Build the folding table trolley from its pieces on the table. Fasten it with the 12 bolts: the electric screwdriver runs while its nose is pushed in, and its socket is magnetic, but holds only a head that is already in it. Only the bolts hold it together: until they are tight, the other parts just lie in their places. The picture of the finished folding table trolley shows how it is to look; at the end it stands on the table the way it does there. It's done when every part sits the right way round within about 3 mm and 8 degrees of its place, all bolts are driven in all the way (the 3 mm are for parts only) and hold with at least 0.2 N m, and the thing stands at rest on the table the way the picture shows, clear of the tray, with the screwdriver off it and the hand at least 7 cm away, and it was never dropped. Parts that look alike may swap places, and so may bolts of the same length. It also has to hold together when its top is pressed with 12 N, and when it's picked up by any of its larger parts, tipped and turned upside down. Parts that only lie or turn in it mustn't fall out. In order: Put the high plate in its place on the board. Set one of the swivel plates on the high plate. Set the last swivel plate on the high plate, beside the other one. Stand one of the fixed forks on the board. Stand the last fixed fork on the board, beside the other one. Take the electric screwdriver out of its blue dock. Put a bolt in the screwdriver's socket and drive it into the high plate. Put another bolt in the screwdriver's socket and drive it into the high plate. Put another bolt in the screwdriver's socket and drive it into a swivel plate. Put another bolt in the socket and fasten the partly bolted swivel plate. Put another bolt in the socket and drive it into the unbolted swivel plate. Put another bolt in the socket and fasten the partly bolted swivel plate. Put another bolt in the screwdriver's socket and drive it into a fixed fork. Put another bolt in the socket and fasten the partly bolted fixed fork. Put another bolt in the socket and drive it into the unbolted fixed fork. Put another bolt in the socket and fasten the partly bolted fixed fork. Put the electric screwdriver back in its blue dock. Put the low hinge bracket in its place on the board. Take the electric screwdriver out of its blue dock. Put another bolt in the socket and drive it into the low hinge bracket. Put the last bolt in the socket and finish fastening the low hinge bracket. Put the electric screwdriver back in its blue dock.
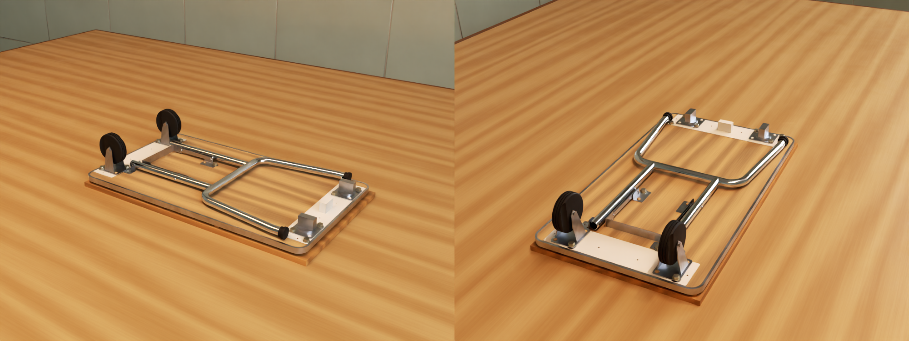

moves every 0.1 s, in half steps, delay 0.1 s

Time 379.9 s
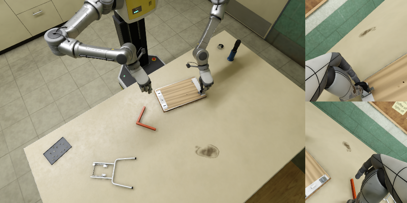C561 R478722395499600501557502418036t513515634i516586636m507547580r489544571e377659425 L568766417502600497460504591000t517460634i518437636m507452568r489453560e586670514

Lt499502499i499498499
Lt499508499i499494499m500500502r500501503
Lt498510500i498491499m500503505r500501505
Lt499507501i499494501m500501507r500501506
Li499499501m500500504r500501506
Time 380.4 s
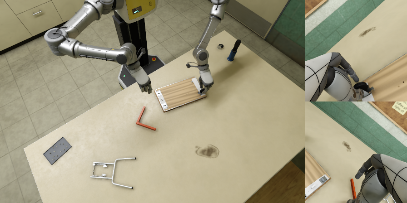C561 R478722395499600501557502418036t513515634i516586636m507547580r489544571e377659425 L568766417502600497460504592011t516468634i517429635m507453571r489454564e586670514

Lm500500502r500501505
Lt500499500m500500502r500502504
L501494503
L501492503m500500502r500501502
L501486503m500500502
